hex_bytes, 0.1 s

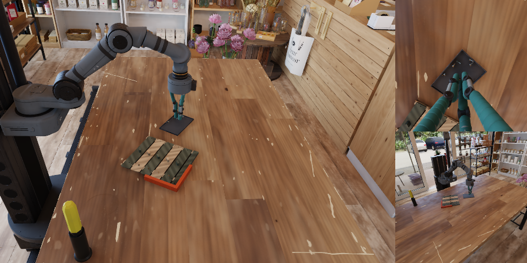R -38 766 1135, 0 100 0, 57 0 82, 9. Base. Camera 802, 4 60 80, 100 -6 0

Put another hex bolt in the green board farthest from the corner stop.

7FC7CB79F7C67F97FFF11800800800
